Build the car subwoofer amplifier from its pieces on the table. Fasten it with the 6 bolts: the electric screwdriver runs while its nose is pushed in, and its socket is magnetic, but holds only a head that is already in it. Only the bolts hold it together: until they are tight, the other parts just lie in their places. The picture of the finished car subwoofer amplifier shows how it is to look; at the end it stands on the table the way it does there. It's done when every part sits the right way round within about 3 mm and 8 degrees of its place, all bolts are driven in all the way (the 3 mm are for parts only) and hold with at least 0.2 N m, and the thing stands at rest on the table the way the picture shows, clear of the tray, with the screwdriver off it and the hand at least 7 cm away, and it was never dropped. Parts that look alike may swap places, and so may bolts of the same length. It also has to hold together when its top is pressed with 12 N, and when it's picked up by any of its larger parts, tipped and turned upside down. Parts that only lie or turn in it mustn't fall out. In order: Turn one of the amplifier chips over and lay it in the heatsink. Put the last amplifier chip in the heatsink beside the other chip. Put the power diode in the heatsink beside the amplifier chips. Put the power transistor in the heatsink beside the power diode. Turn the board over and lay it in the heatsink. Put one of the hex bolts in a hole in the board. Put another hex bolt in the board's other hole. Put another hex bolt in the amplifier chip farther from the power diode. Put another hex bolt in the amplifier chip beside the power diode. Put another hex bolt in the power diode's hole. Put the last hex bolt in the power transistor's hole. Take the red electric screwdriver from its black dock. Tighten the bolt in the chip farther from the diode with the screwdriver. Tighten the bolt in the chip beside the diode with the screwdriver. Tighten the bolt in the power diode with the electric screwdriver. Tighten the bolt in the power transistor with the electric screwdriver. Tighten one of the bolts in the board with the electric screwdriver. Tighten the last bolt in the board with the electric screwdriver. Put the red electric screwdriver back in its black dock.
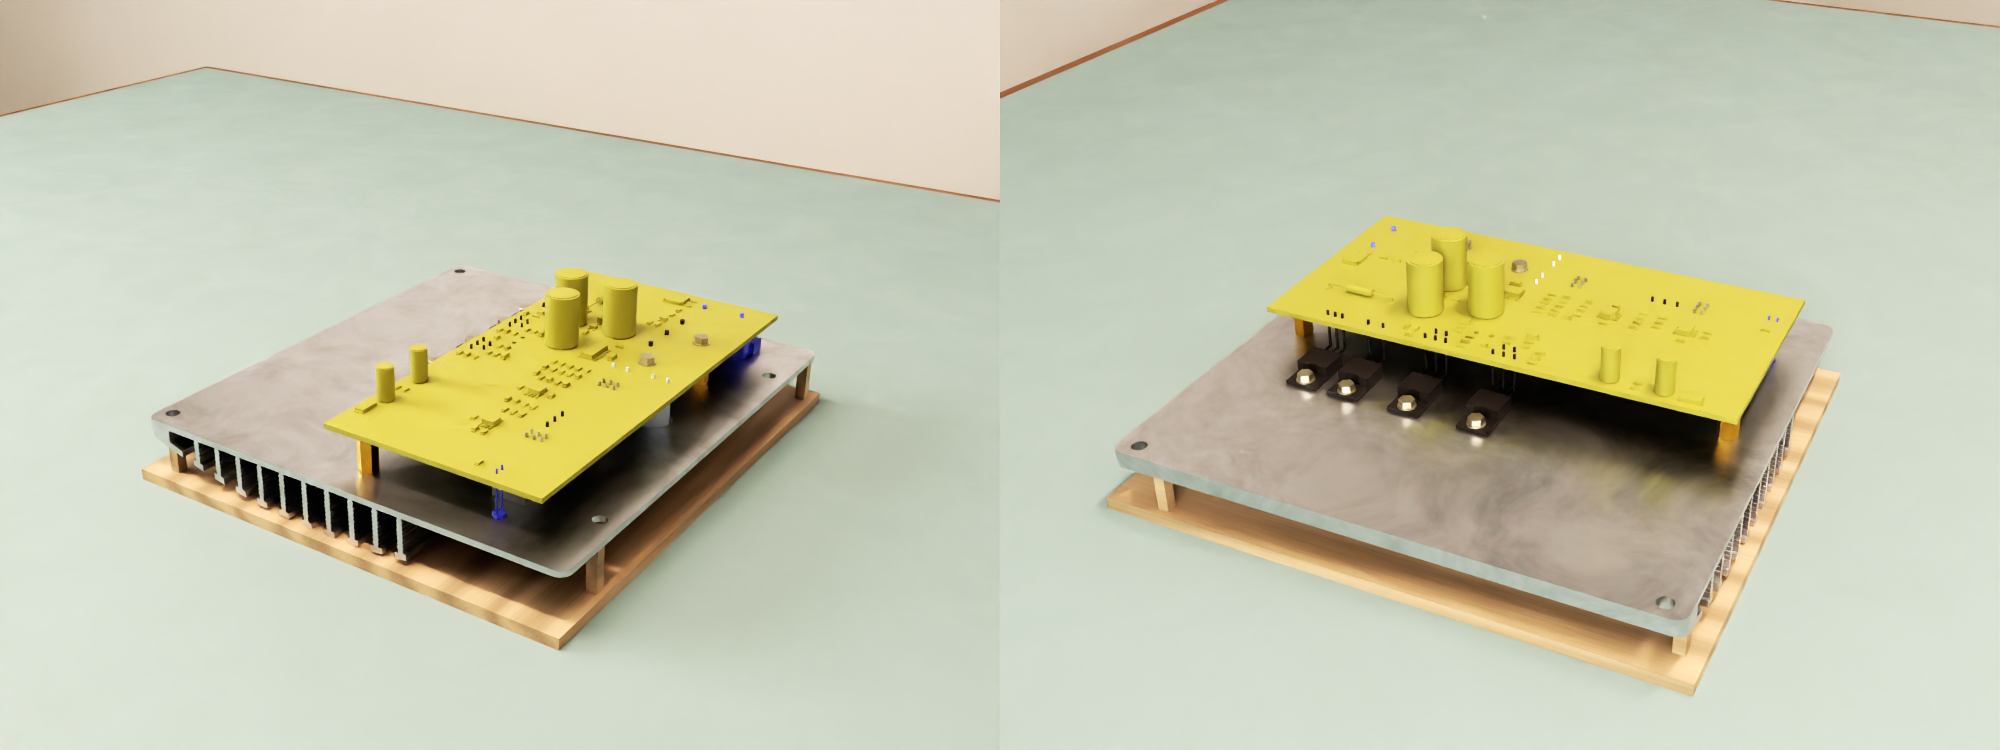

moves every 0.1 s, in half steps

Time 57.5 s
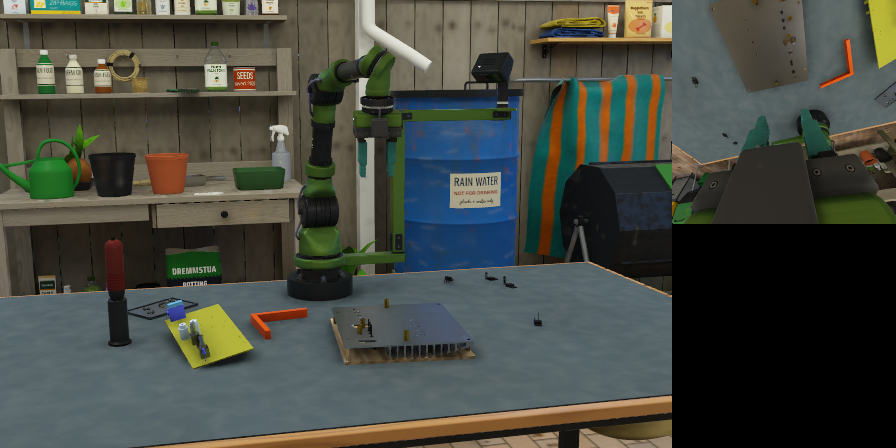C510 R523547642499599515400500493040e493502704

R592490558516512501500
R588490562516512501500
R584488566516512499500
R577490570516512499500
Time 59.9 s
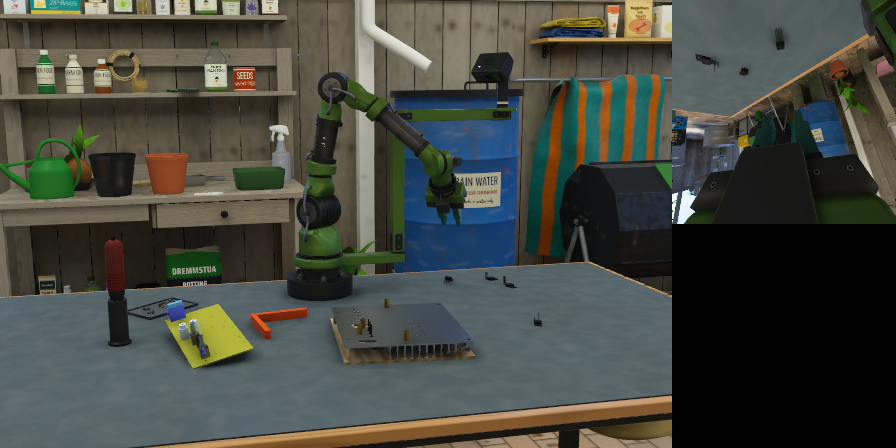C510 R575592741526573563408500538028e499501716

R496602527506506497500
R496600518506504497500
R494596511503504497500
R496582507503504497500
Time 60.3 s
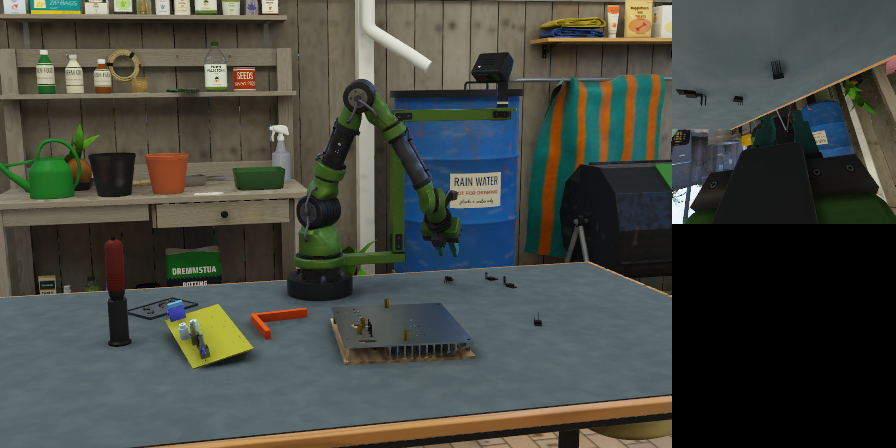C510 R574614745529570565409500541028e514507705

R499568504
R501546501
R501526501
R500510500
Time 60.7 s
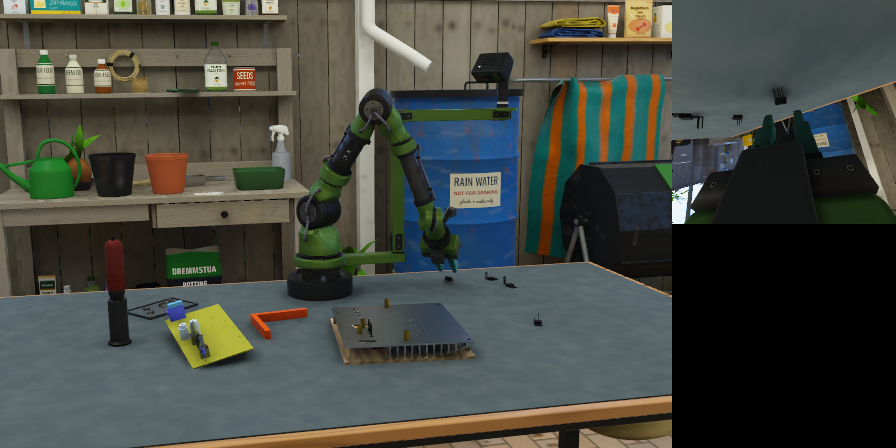C510 R574623745530570565409500542028e523513698

R500502500
hold
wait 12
R500502500500500500497
R501504499500500500509
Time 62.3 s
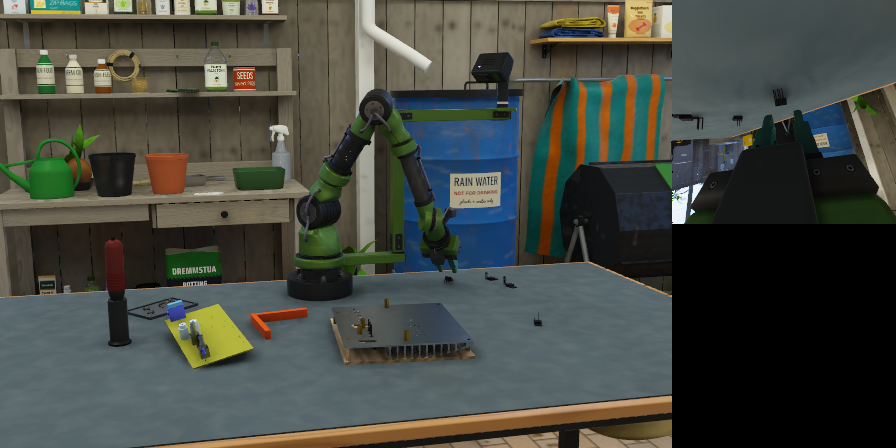C510 R574623745530570565409500542028e523513698

R503510500
R501518499
R500524500
R500522500500502500500
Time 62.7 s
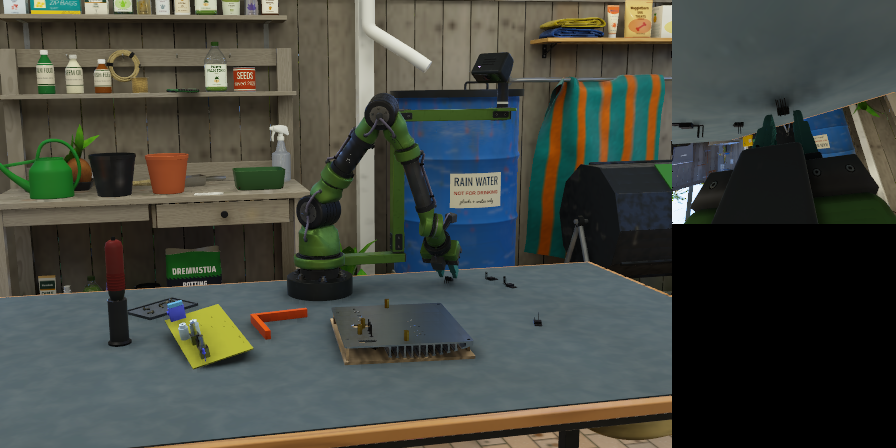C510 R575627745530570565409500542027e526516696

R500518500500502500497
R499512499
hold
R500502500500500500496
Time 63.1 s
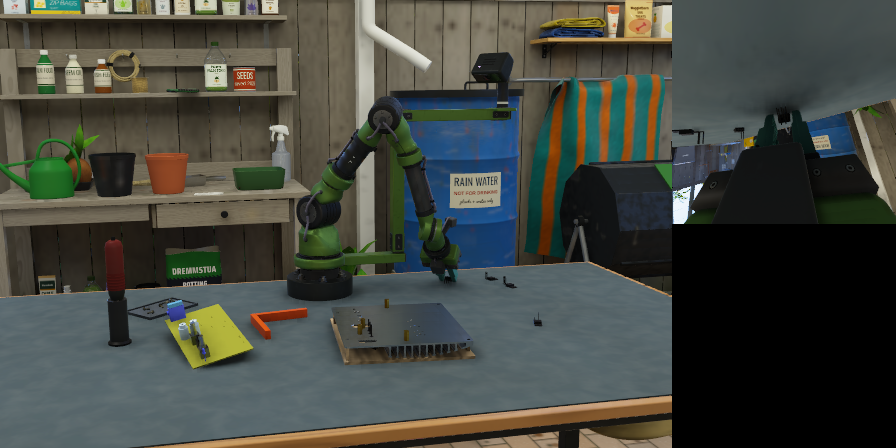C510 R575629745531570565409500543023e528518694

hold
R500500500500500500497
hold
R500500500500500500497
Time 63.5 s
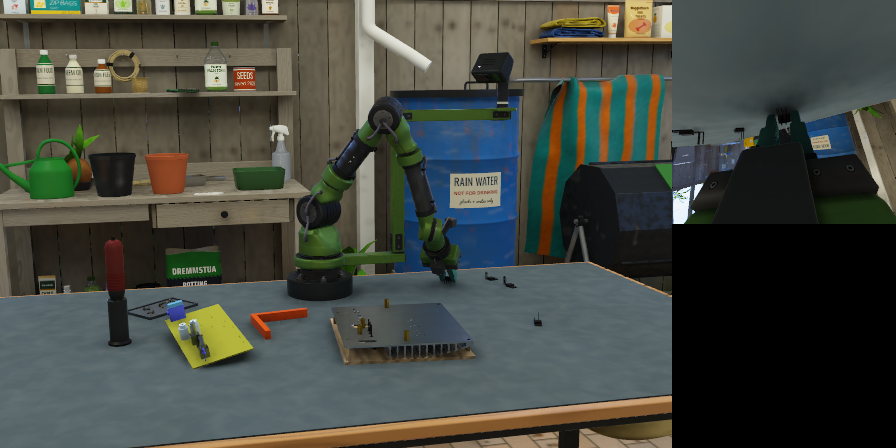C510 R575629745531570565409500543017e528518694

hold
R500500500500500500497
hold
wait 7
R500498500
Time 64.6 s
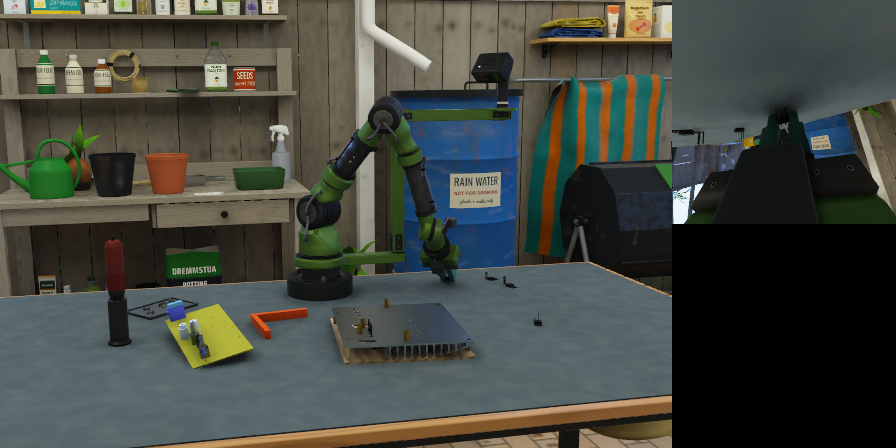C510 R575629745531570565409500543016e528518694

R500492500
R499484499500498500500
R500478497499494501500
R501476493494488503500
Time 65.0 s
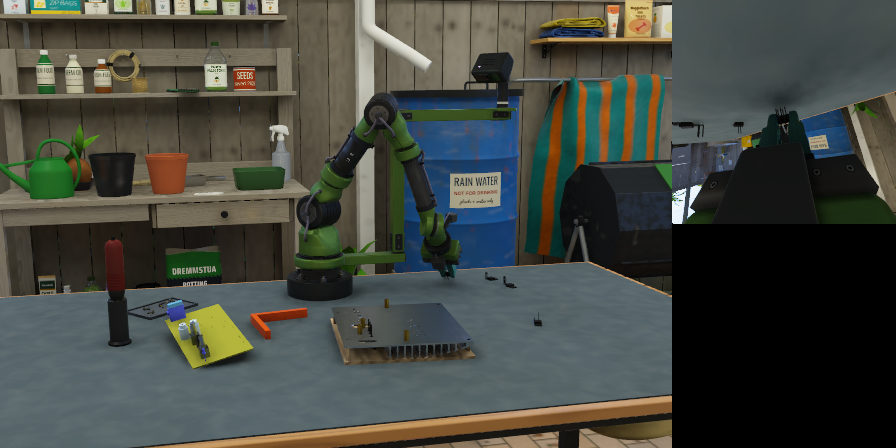C510 R575625744528571565408500540016e526515696

R501474487490482504500
R500476480486476503500
R498482473482472504500
R497488466480470506500
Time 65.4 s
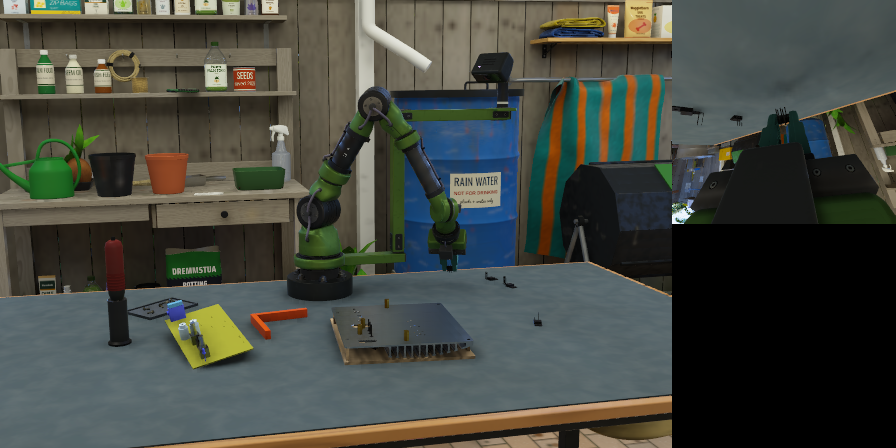C510 R574621739514579560402501522016e523511702

R497492460482468504500
R498494456480468503500
R501494453479468502500
R503494452480468500500
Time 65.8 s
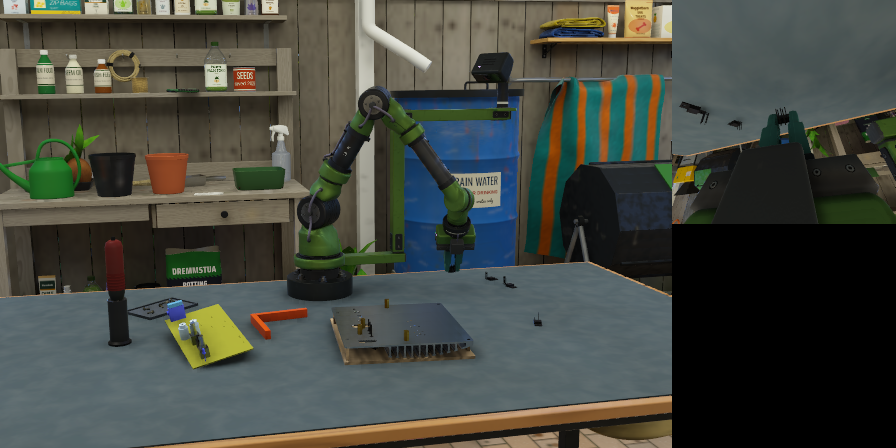C510 R574619730499587549400500498016e523511705

R503498452482468499500
R503500452480468497500
R503498449480468497500e501502493
R503496446482468496500
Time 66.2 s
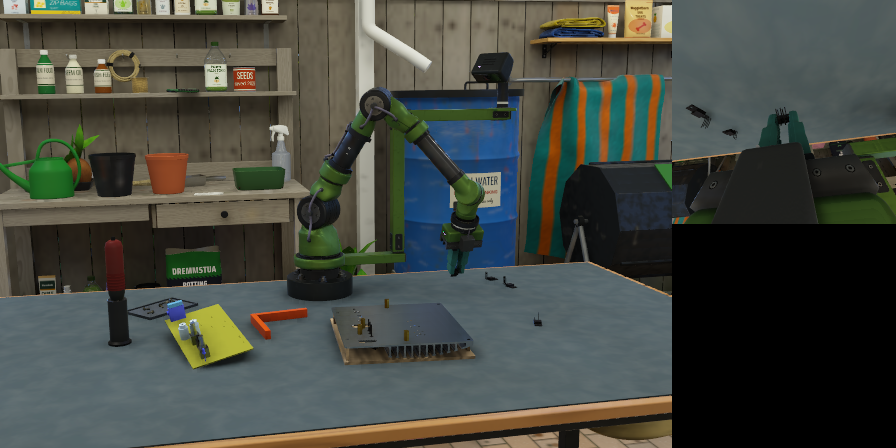C510 R575619719491593535403500474016e524511705

R501496445482468493500
R498496445482468493500
R498496442482468493500
R501496442482468490500
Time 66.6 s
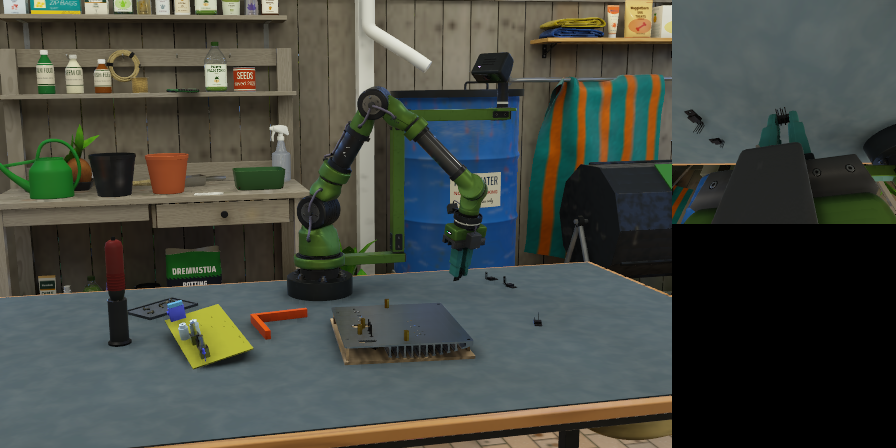C510 R575618706490598519413500451016e523511704

R503496443483468489500
R501498445483468489500
R500500443483468489500
R501500442484468487500
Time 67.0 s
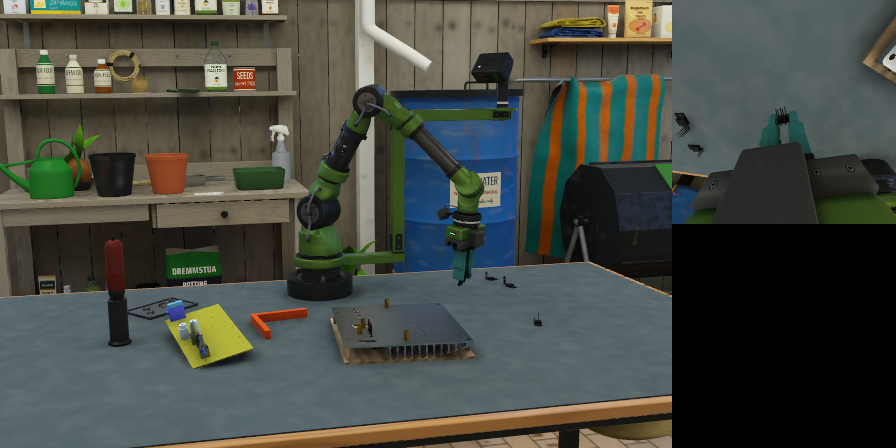C510 R575617694495600505427500431016e520509704

R501502442486470486500
R500504446487470485500
R500504446487468485500
R500504449489468483500
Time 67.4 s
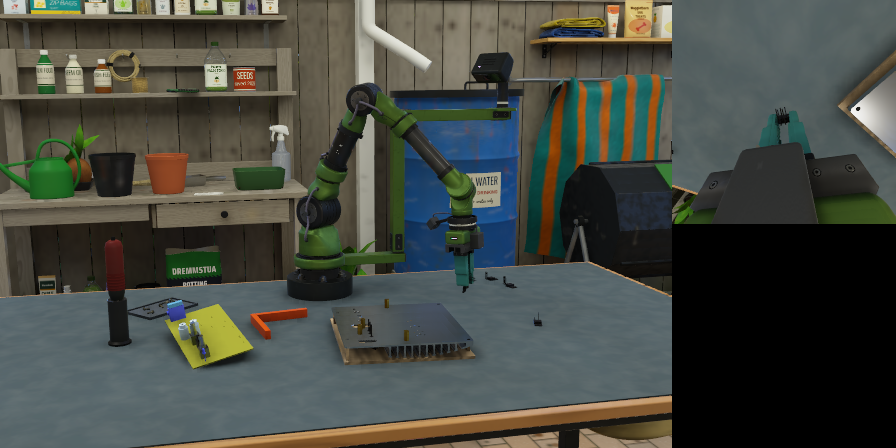C510 R575618682507600496446500416016e517508702

R501504450489468483500
R500504452491468483500
R500506452493468482500
R500510452493470482500
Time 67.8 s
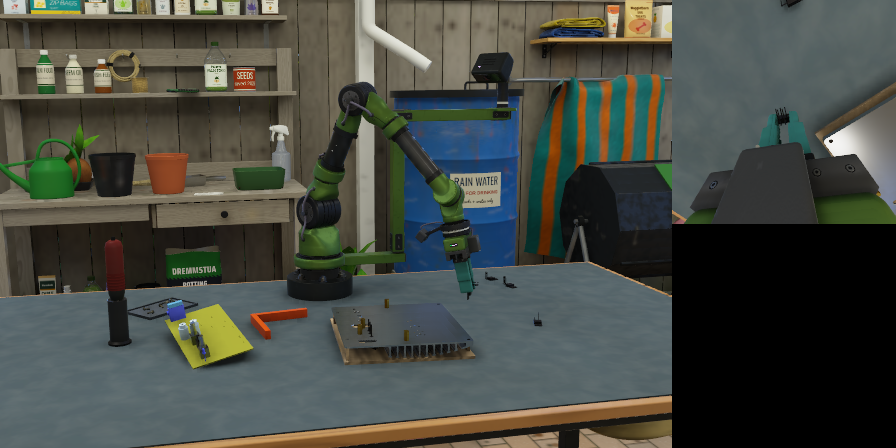C510 R575619671522597493468500405016e512508698

R500510452493470482500
R500510455496468482500
R501512459497468480500
R501514465497468480500
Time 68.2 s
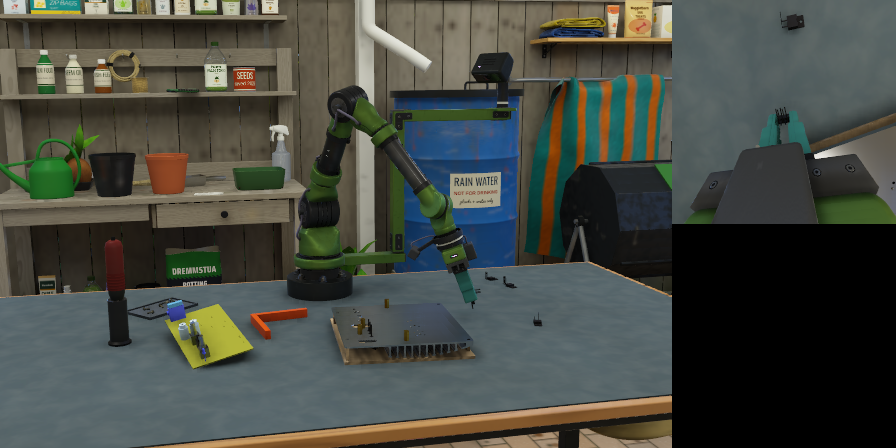C510 R575622663535594496488500401016e506511687

R498516473498472482500
R500518480500476486500
R499518487500482489500
R499514493500490492500
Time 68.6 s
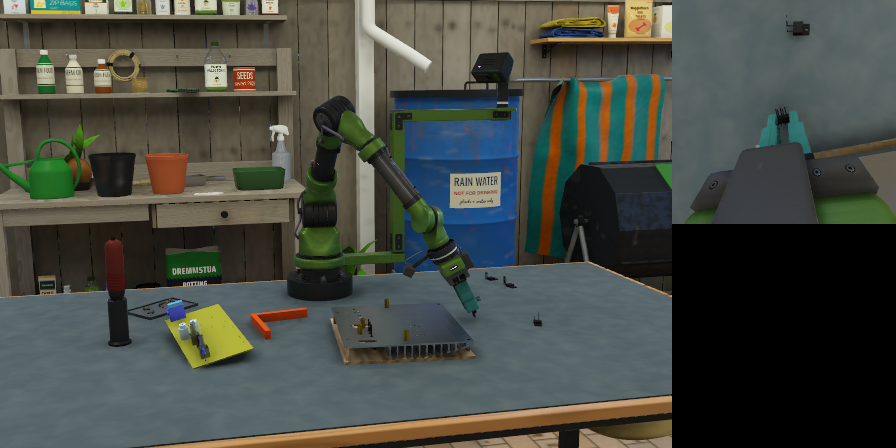C510 R575626658546589503507500400016e498517674

R499512496500496497500
R499510499500498500500
R499506499
R496506499
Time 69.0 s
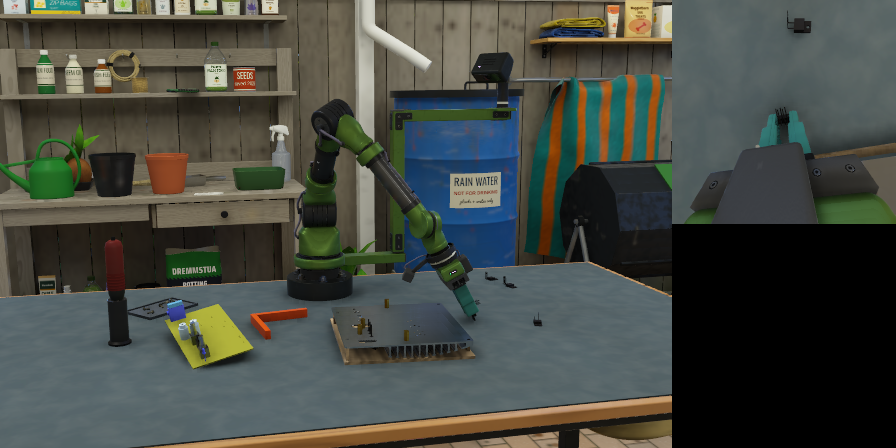C510 R575627657547588504509500400016e497519671

R492506497
R487508499500500500496
R486512500500500500509
R487512501
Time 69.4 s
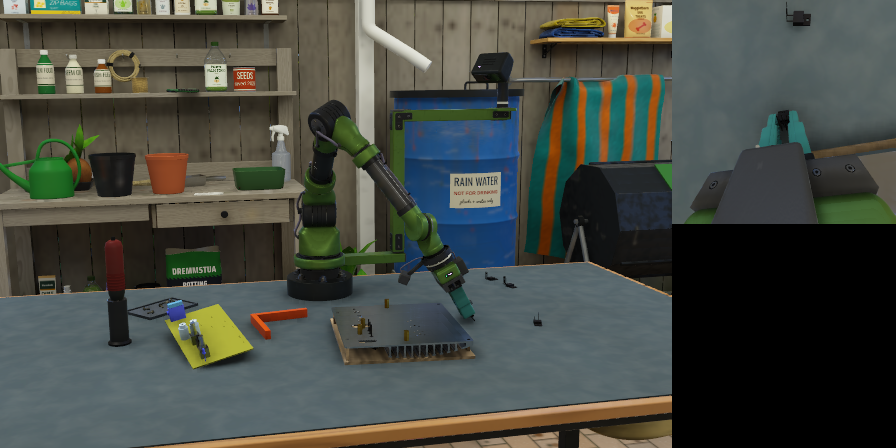C510 R573628657547588504509500400016e496520670

R492512500
R496508499499500501515
R499504499499500501509
hold
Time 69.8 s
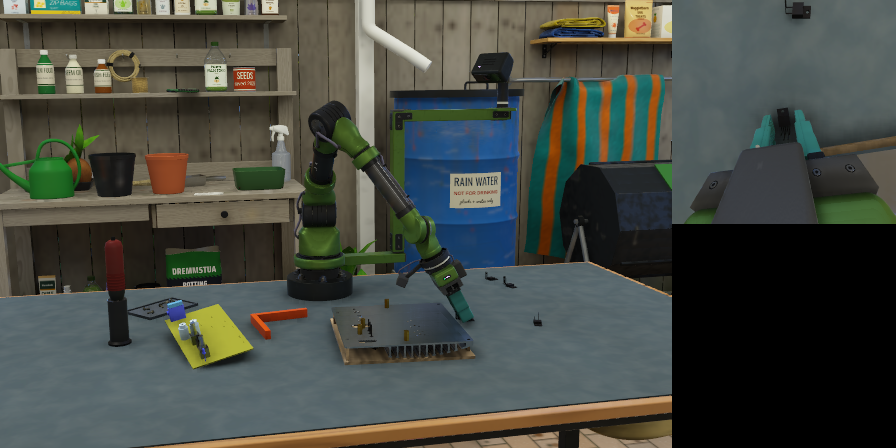C510 R571630657547588504509499400030e496520670

R500500500500500500497
hold
hold
R499500501500500503500
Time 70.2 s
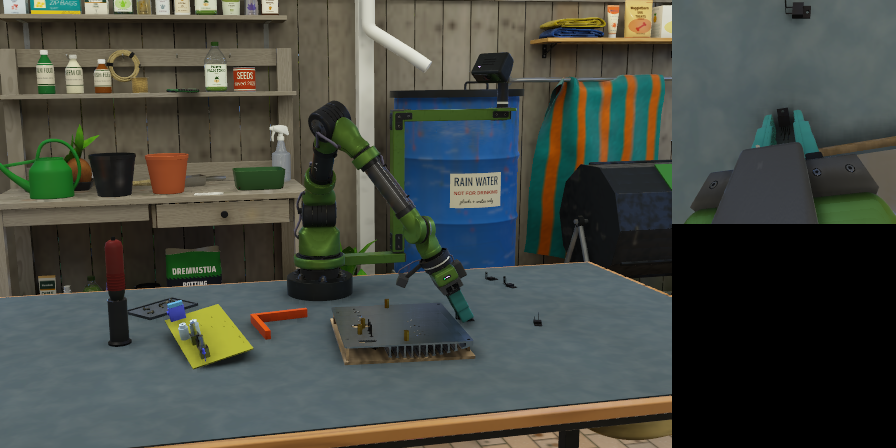C510 R571630657547588504509499400028e496520670

R500502500500500508497
R501502499499500516500
R503502500499500524500
R501502501497500531509
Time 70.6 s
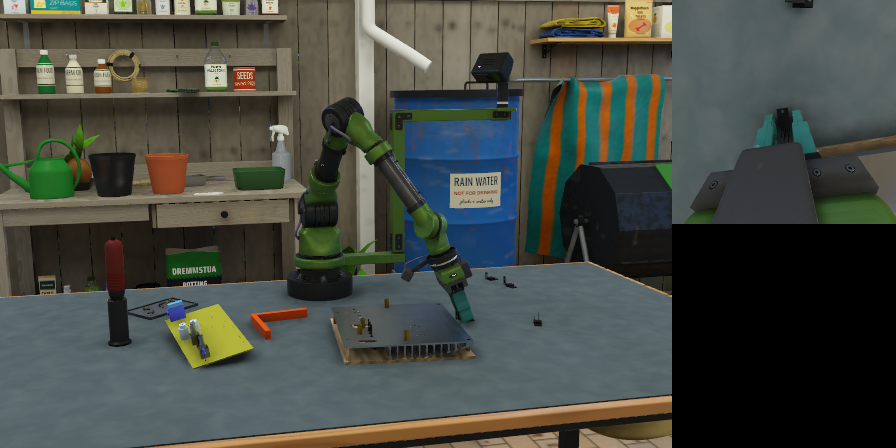C510 R572631657534594503509500400025e503518674

R500500500496500535500
R500500500497500537500
R501500501496500535500
R500502503496500530497
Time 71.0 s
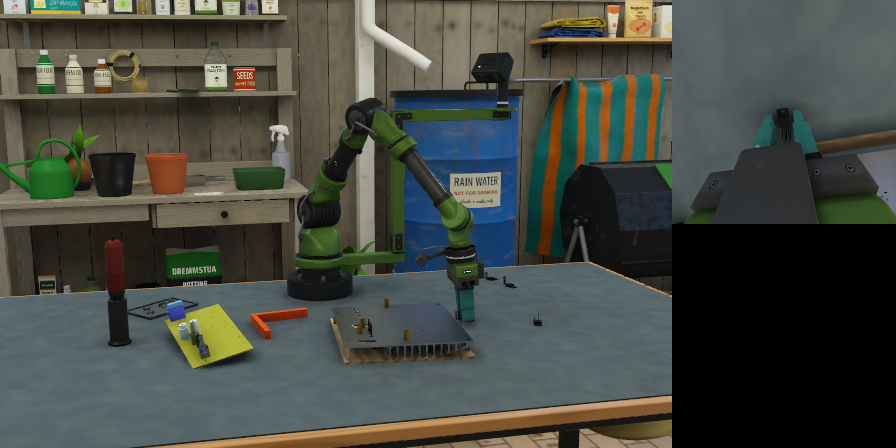C510 R572631657508600500509500400027e517518681

R500502500499502521500
R499500499499502513500
hold
hold
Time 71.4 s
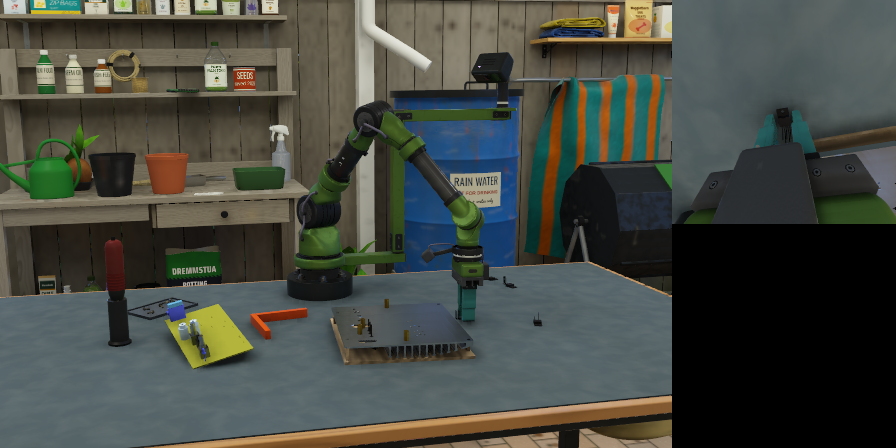C510 R572631657500600499508499400024e521519683

hold
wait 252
R501496499
R500492497
R499486499
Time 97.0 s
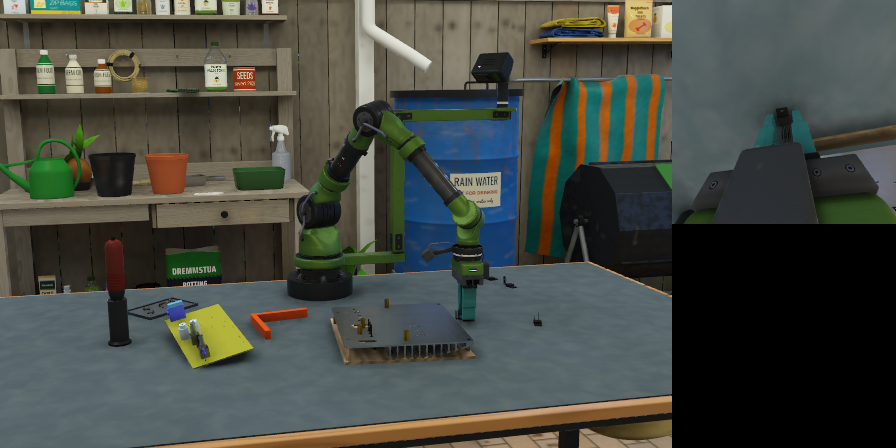C510 R572630657500600499508499400024e521519683

R499482501500500500503
R500480500
R500482500
R500488500
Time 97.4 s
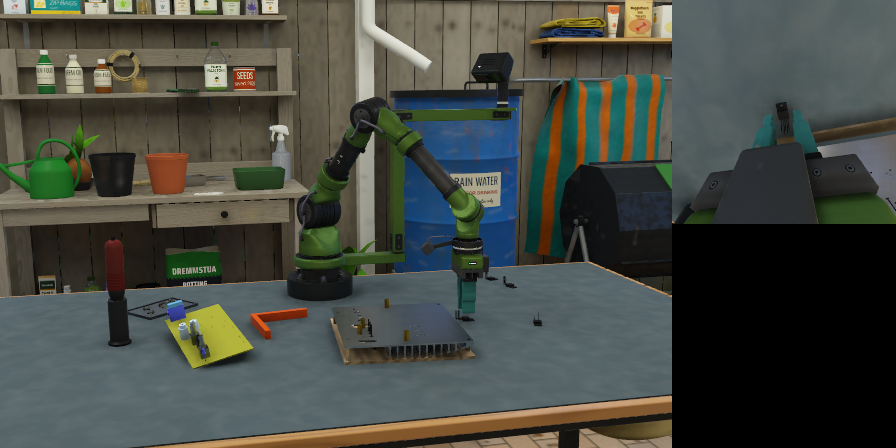C510 R571626657500600499508499400027e519517684

R500496503
hold
hold
hold
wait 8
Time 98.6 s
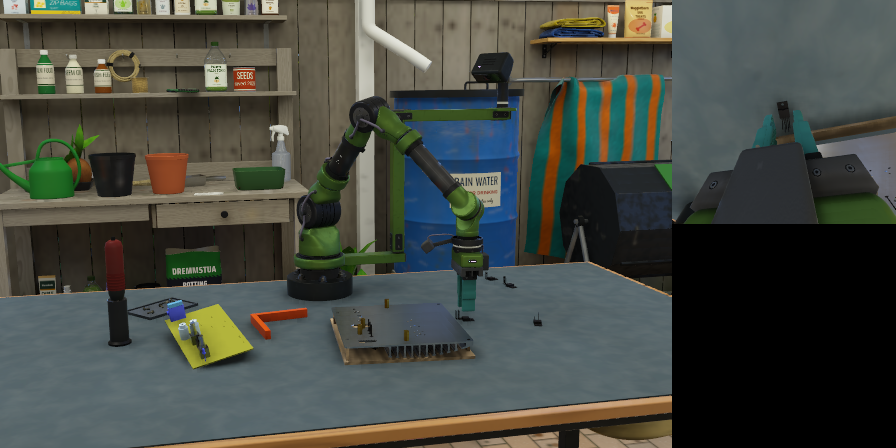C510 R571625657500600499508499400027e519517684

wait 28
R500500500500500500497
R500502500
R500506500
R500514500500500500507
R500520500
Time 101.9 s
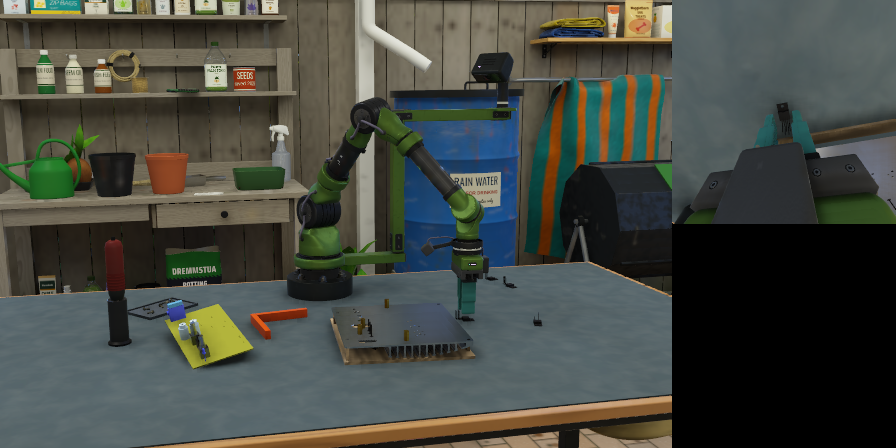C510 R571627657500600499508499400024e519518684

R499520501
R499518501
R500514500
R500508497
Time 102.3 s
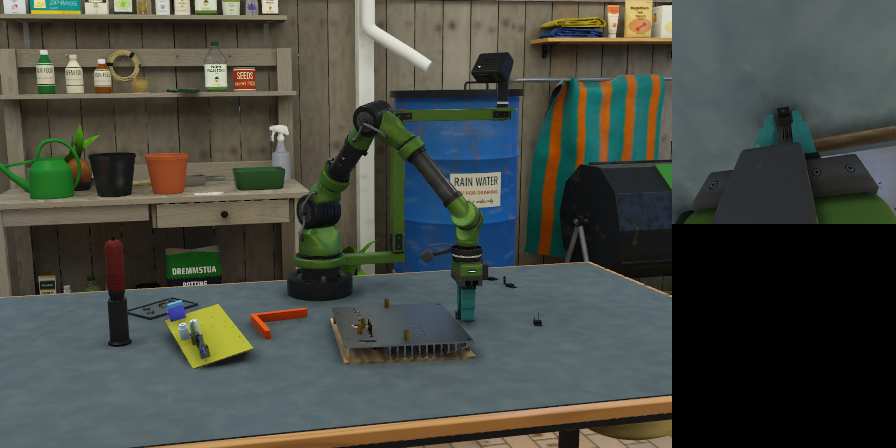C510 R571631658500600500508500400024e521519683

hold
hold
R500500500500500500496
hold
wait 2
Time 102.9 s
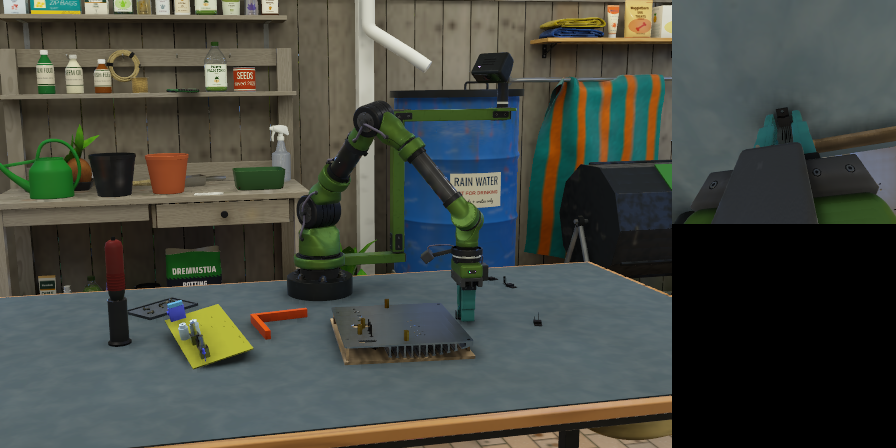C510 R571631657500600499508499400020e521519682

hold
R500500500500500500496
hold
R500500500500500500496
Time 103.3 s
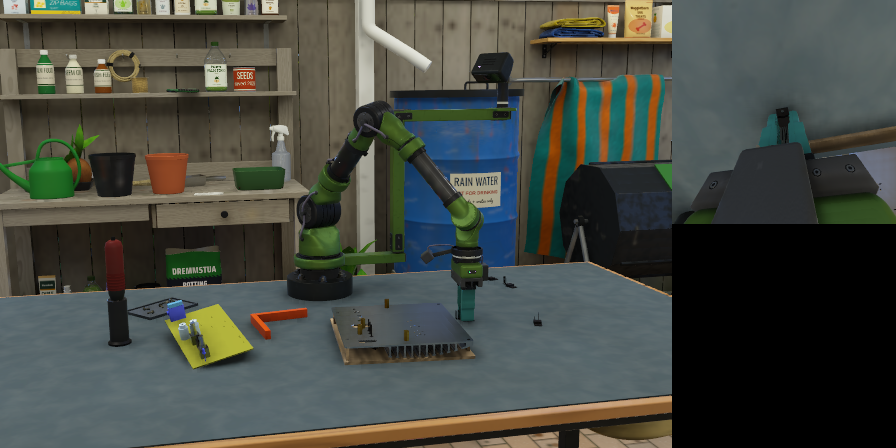C510 R571631657500600499508499400016e521519682

hold
hold
hold
R500500500500500500506
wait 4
R500498500
R500492500
R500484500
R500478500
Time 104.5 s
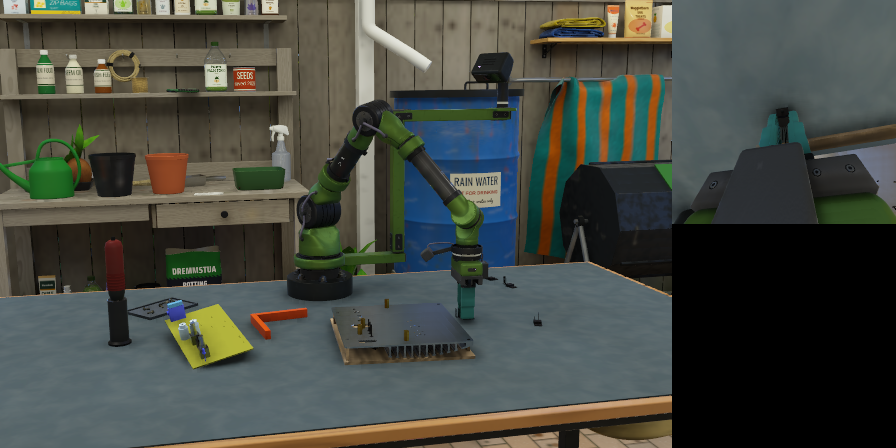C510 R571629657500600499508499400016e520519683

R501478499
R501482499
R500488500
hold
